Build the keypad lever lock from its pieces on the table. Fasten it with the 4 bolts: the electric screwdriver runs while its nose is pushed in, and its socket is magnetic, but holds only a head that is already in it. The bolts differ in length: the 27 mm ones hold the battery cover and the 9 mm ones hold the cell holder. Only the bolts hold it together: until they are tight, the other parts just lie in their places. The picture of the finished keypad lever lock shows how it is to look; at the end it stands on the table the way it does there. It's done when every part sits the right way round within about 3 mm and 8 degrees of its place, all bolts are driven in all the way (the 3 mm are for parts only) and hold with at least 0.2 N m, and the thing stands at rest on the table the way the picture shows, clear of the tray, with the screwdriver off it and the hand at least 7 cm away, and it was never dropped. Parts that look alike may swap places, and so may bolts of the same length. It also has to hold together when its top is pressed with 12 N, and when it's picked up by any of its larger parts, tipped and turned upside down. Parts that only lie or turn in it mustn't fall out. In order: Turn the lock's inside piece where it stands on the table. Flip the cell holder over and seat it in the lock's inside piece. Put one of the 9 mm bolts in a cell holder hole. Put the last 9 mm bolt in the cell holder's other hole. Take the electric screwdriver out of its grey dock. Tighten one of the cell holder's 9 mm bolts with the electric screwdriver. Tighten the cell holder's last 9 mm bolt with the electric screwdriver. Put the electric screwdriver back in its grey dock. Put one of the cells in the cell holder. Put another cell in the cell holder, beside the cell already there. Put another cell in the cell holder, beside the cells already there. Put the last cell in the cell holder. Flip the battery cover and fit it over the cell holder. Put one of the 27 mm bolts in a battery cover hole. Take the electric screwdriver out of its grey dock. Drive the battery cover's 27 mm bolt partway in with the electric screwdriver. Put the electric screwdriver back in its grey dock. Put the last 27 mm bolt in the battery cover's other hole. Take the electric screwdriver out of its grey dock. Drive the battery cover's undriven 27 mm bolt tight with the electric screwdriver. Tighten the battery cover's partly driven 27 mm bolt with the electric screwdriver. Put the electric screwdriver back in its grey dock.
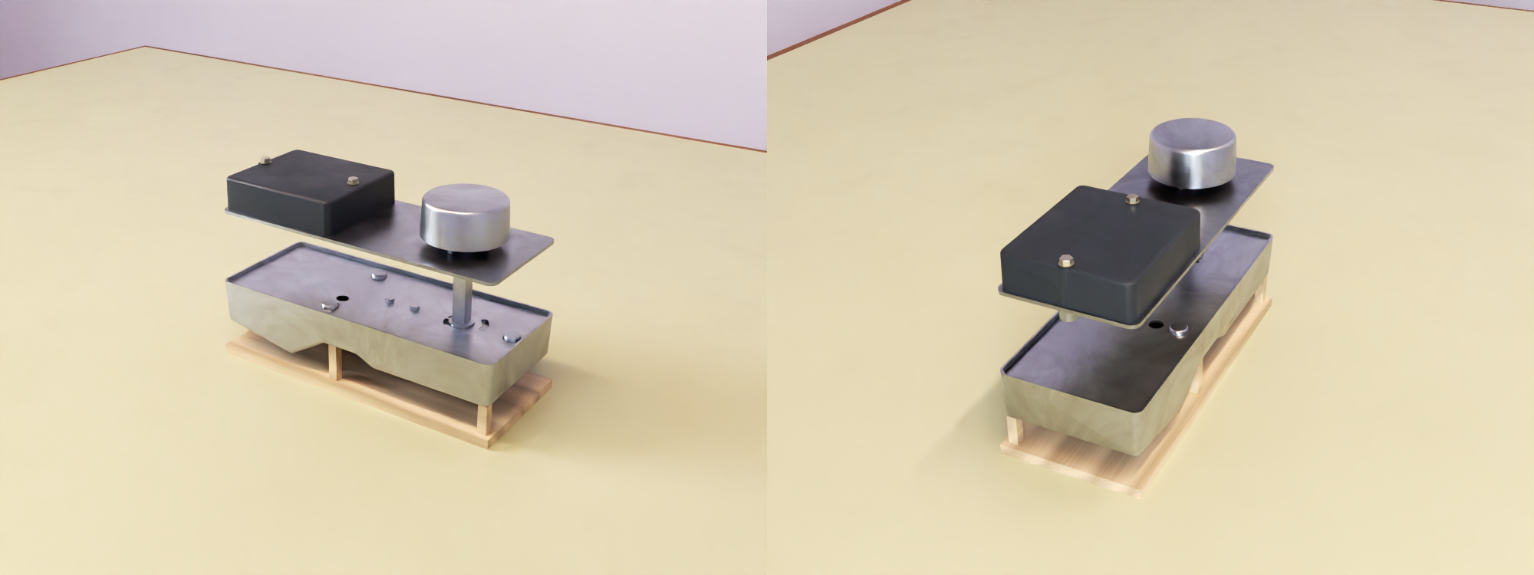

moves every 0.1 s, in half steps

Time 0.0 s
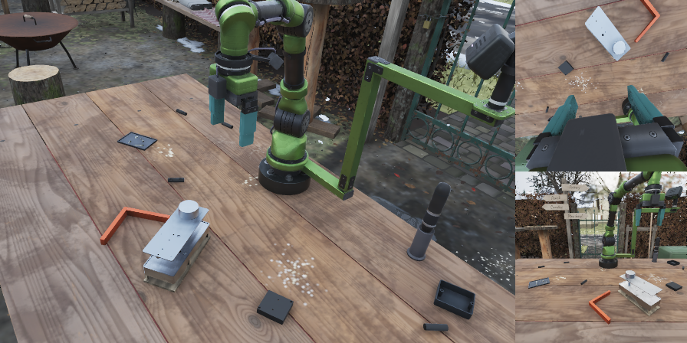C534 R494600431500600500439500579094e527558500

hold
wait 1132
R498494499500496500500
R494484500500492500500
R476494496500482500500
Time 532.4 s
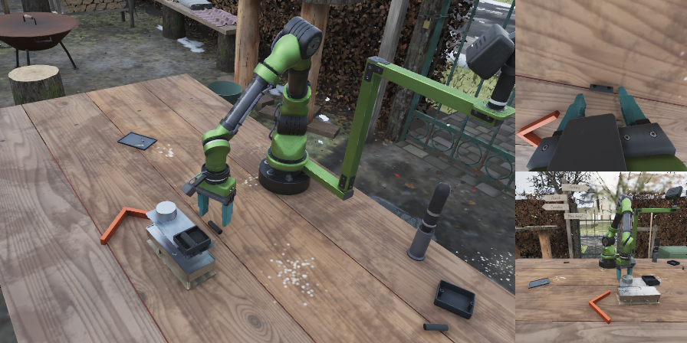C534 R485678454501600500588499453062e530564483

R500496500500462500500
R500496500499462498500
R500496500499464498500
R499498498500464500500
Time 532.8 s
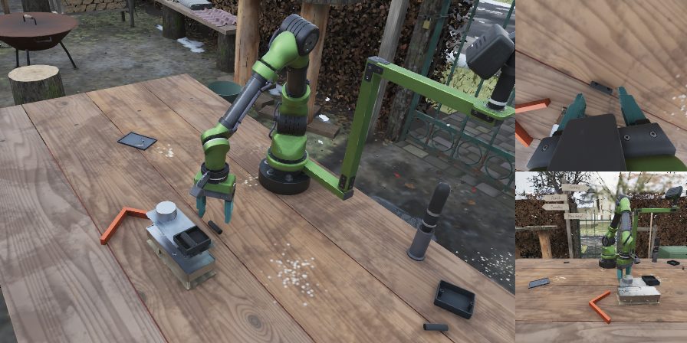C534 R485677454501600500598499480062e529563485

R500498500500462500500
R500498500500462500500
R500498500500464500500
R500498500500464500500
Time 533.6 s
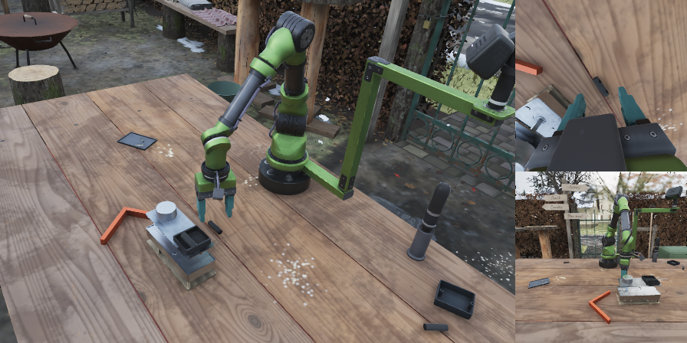C534 R485676454501600501593499537062e526562488

R500500500500464500500
R500498500500462500500
R501498502500462500500
R500500500500464500500
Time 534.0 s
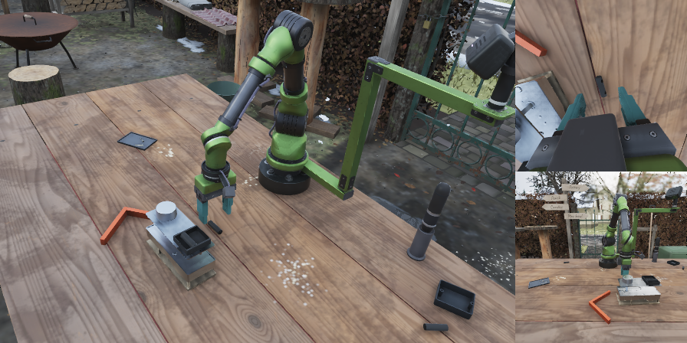C534 R485676454500600501579499562062e525562489

R500500500500464500500
R500500500500462500500
R500500500500462500500
R500500500500464500500
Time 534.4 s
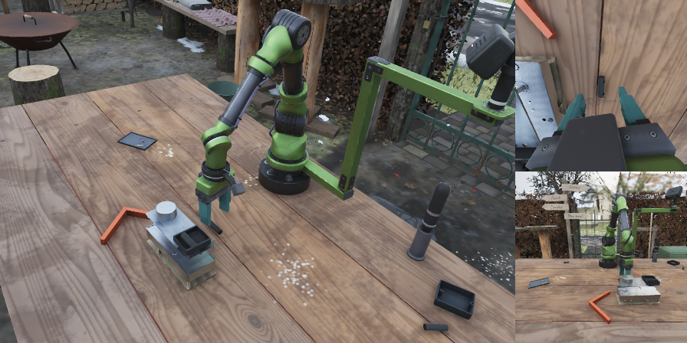C534 R485676454500600501558499581062e524562490

R500500500500464500500
R500500500500462500500
R500500500500462500500
R500500500500464500500
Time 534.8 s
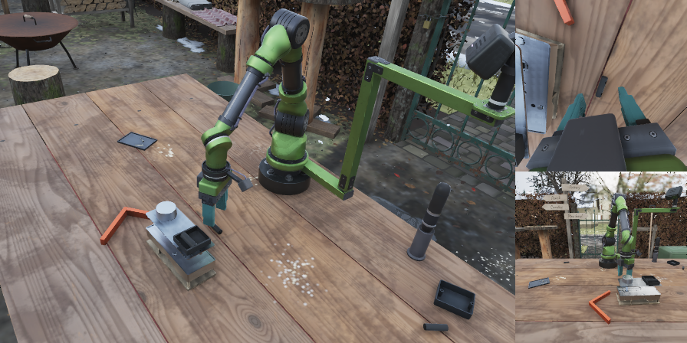C534 R485676454500600500533500595062e523562491

R500502500500464500500
R500502500500462500500
R500502500500462500500
R500500500500464500500
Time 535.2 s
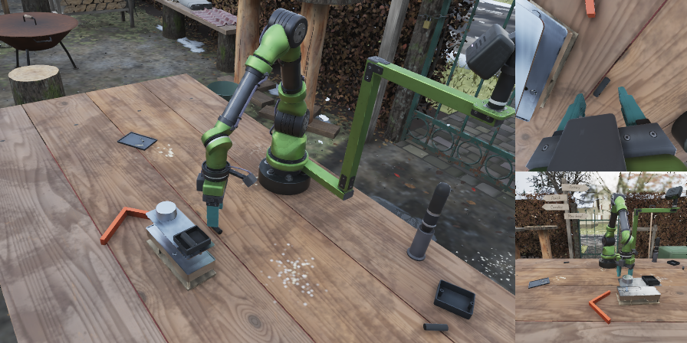C534 R485676454500600500508500600062e522562491

R499502502502464499500
R500502500502462499500
R500502500500462500500
R500502500500464500500
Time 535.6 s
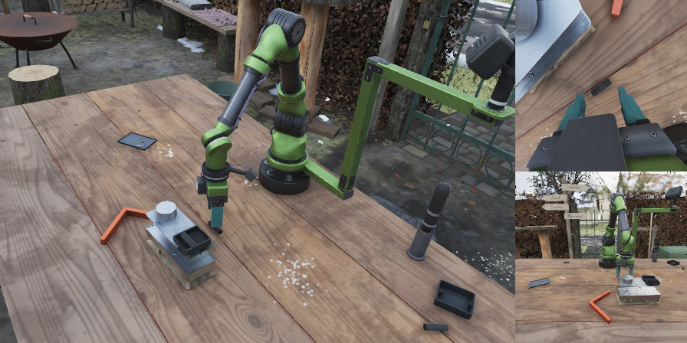C534 R485677454500600501476499597062e521562492

R500504500500464500500
R500504500500462500500
R501504502500462500500
R500504500500464500500
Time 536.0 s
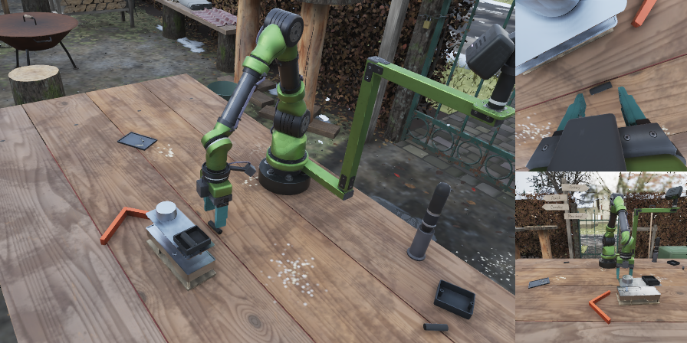C534 R485677454499600501450499586062e520562492

R500504500500470500500
R500504500500476500500
R500502500500486500500
hold
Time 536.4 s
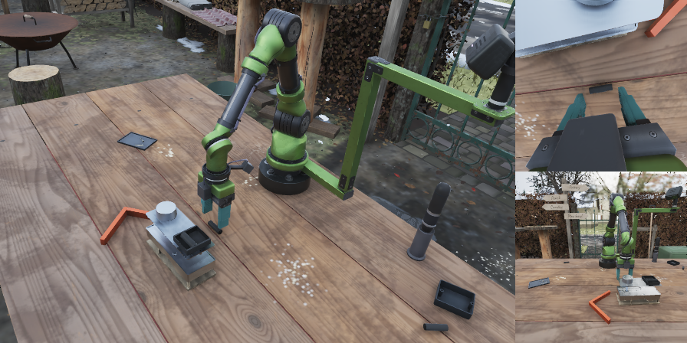C534 R485678454499600500435499576062e519562492

R500500500
hold
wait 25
R502508499
R504524501
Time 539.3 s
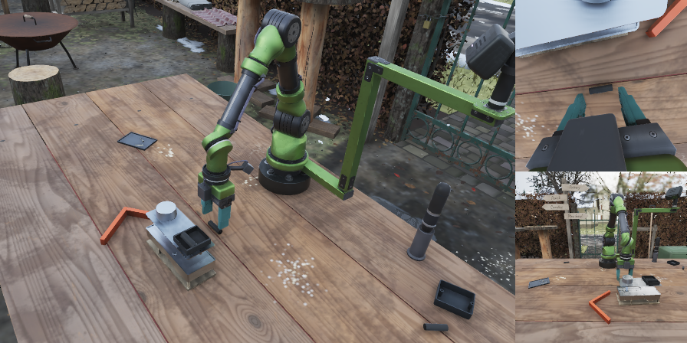C534 R486680454499600500435499576062e519562492

R505532503
R502530501
R502520501
hold
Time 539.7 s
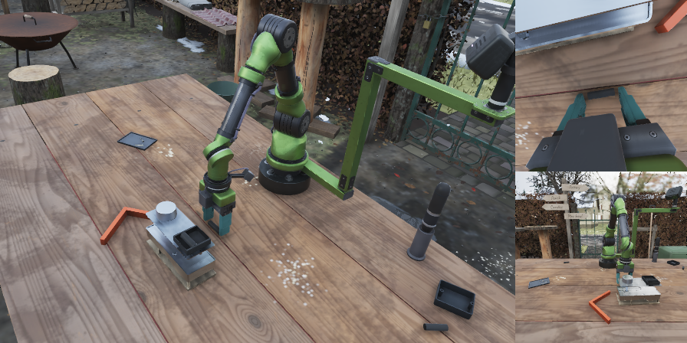C534 R486685455499600500435499576062e517564488

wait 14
R500500500500500500460
R500500500500500500460
R500500500500500500460
hold
hold
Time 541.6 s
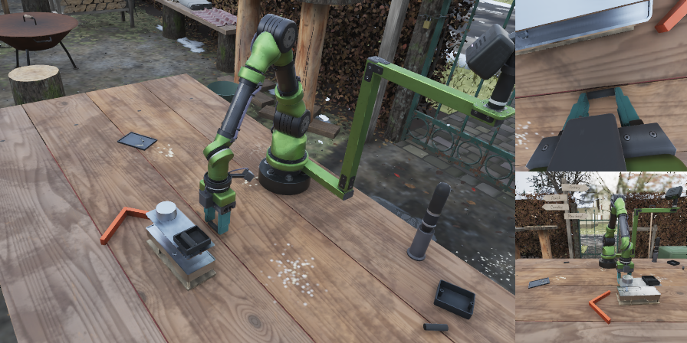C534 R486685454499600500435499576050e517564488

R500500500500500500460
R500500500500500500490
R500500500500500500490
R500500500500500500490
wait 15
R501496498
R504482493
R515472479
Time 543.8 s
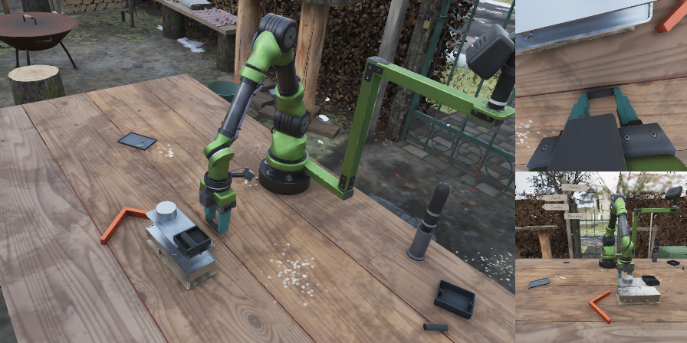C534 R487683454499600500435499576048e518564489

R535478455
R552488434
R560496425
R560500425499498498500
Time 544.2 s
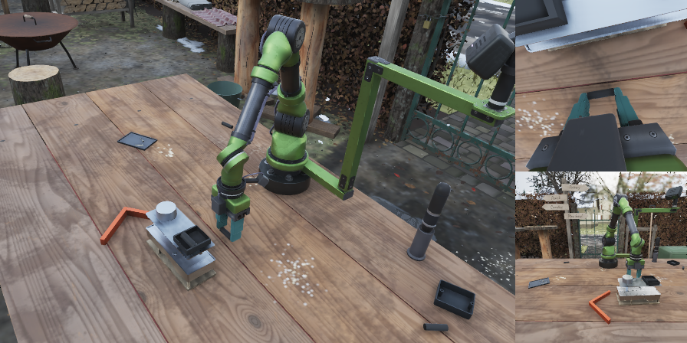C534 R497680441499600501435499576048e522564486

R556506431
R546510442
R530512459
R516514477
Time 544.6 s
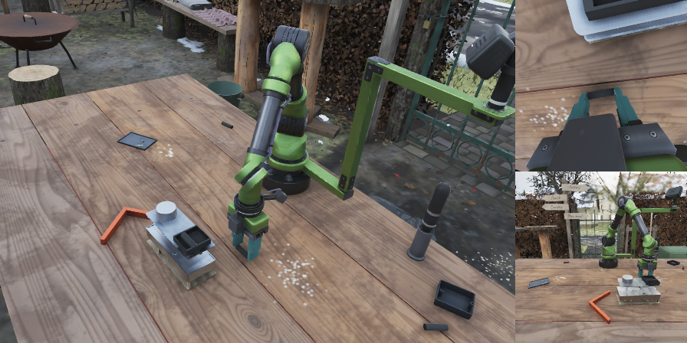C534 R506682429500600501434499575048e525567478

R508514490
R501512498
R500510500
R501508502
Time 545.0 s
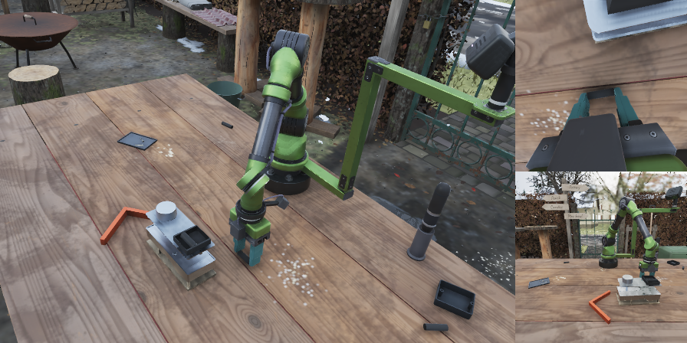C534 R507684427500600500434500575048e524569476

hold
R500502500
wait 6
R500502500500500500515
R500502500500500500508
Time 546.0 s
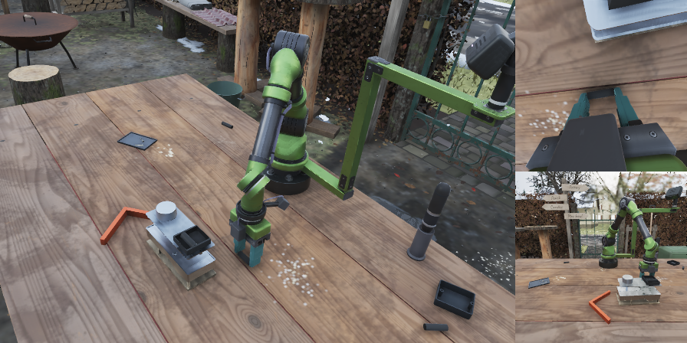C534 R508685428500600501434499575048e525569476

hold
hold
hold
hold
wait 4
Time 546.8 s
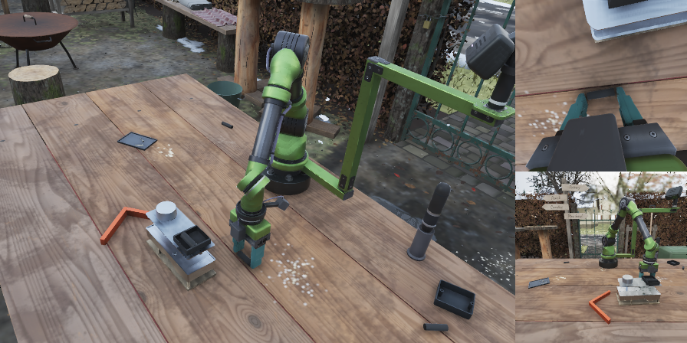C534 R508685428500600501434500575056e524569475

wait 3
R500498500500500500503
R500494500
R500488500500500500506
R500486500
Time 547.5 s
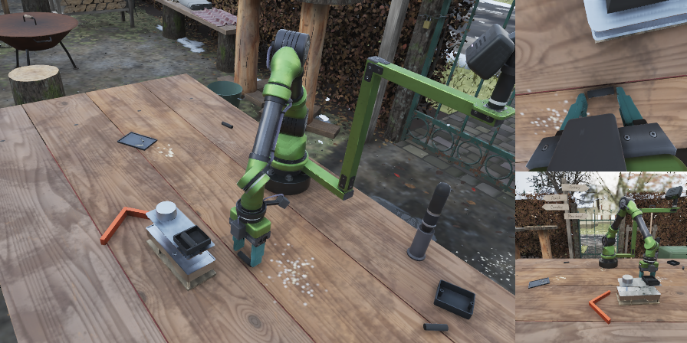C534 R508684427500600500434500575056e525569476

R500488500
hold
R500498500
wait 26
R500500500500500500460
R500500500500500500460
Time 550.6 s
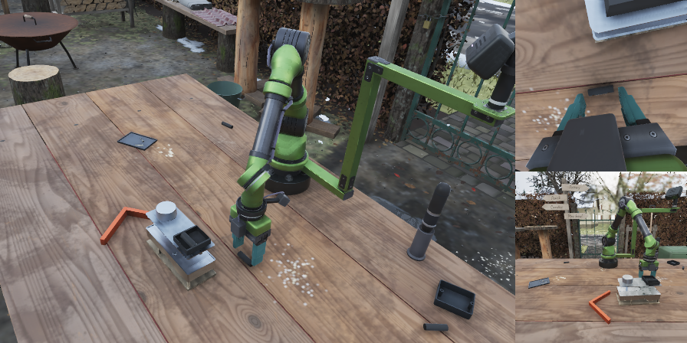C534 R508682428500600501434500575062e525568477

R500500500500500500460
hold
R500500500500500500460
R500500500500500500460
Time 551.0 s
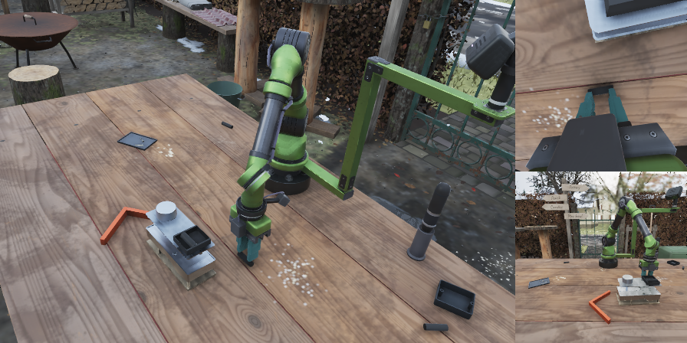C534 R508682428500600501434500575021e525568477

R500500500500500500472
hold
hold
R503504503
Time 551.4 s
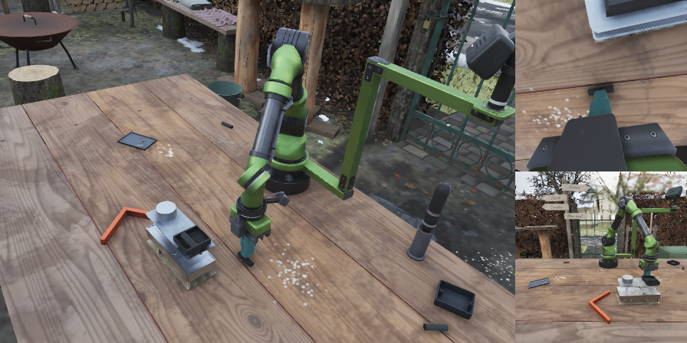C534 R508682428500600501434500575000e525568477

R506510507
R505512505
R502510501
R499506496
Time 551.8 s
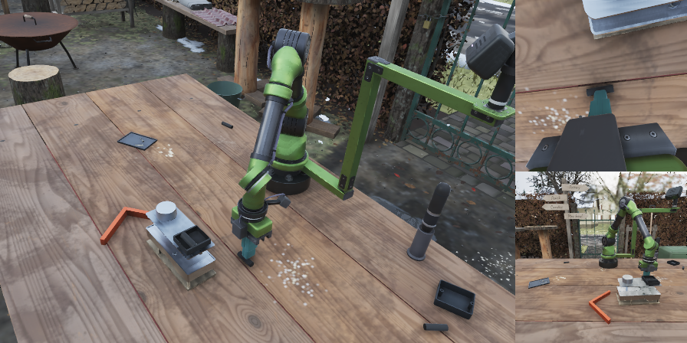C534 R508684428500600501434499575000e525568477

R494504493
R491504490
R489504491
R489504491
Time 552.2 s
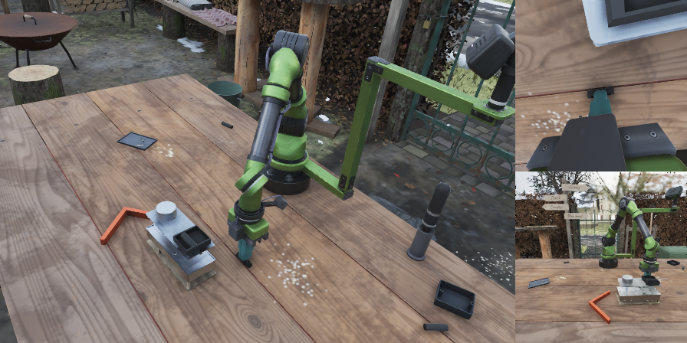C534 R506684426500600500434500575000e524569476

R489504489
R489504489
R489504489
R491504488
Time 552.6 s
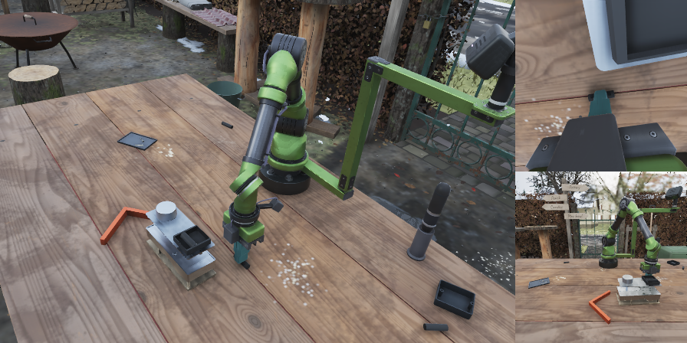C534 R503684424500600501434499575000e523570474

R491504490
R491504488
R491504490500500500514
R494498493500500500507
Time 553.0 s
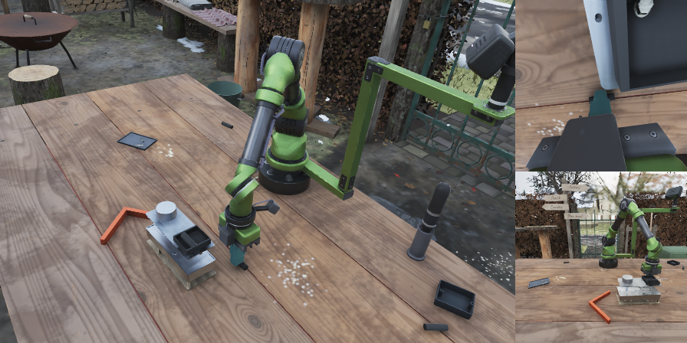C534 R501684422500600501434499575000e522571473

R499490496498500501525
R502486501
R504490505500500500533
R504494505
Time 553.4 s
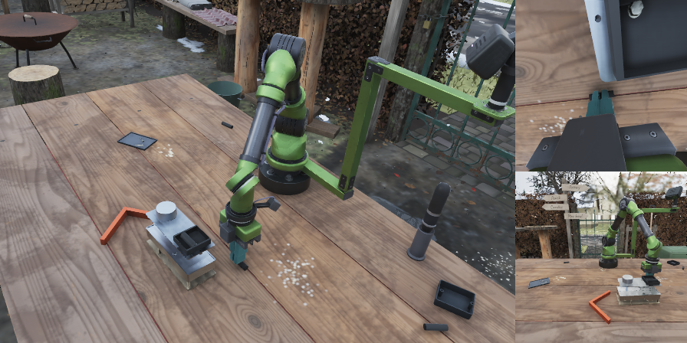C534 R502682423500600500434500575010e522570474

R505494505500500500540
R505494505500500500540
R505496505500500500530
hold
